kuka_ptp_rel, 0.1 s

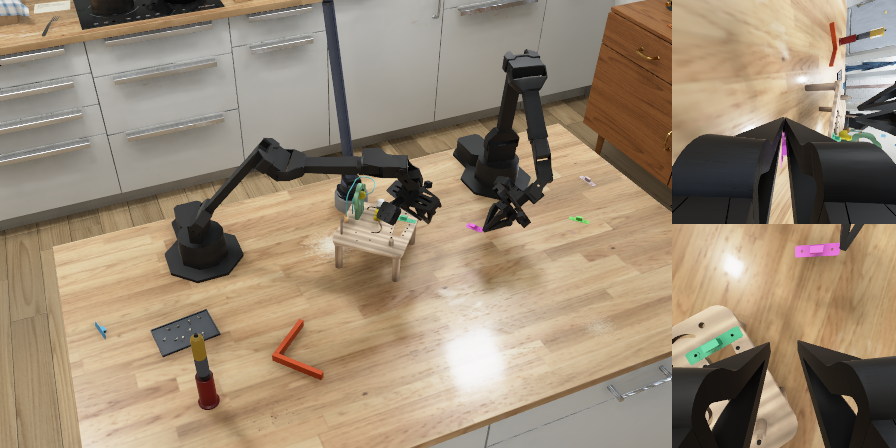R joints 61 39 48 12 75 128, 315 72 150, -2 36 -93, 93 35 12, 25. L joints 11 5 130 72 58 -48, 355 244 97, 2 -83 -56, -19 -55 81, 0. Camera 1589 -671 1310, -73 28 -63, 37 93 -1

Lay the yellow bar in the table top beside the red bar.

L: PTP_REL {A1 3.49, A2 1.00, A3 0.11, A4 5.54, A5 -1.36, A6 -0.61}
L: GRIP(0.0)
